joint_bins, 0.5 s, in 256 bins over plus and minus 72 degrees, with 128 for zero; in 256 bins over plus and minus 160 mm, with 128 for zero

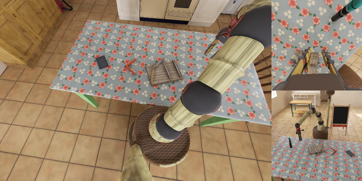R joints 56 24 18 73 1 68 28, 395 -542 1013, -1 4 -100, -99 -10 1, 40. Torso joints 155. Base. Camera 31 166 1623, 38 -13 -91, -31 -95 0

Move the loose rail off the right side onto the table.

112 124 134 138 130 118 132 77 128 128 128 128
